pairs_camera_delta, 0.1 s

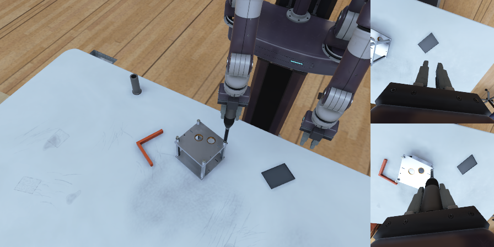R 152 -30 982, 1 60 80, 99 13 -11, 38. L 404 61 952, 0 58 81, 90 35 -25, 22. Base. Camera 1863, 0 -58 -81

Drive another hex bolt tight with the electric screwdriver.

R: position x=+0 y=+2 z=+5 grip=-38 | L: position x=+0 y=+0 z=+0 | base forward=+0 left=+0 turn_left=+0.0
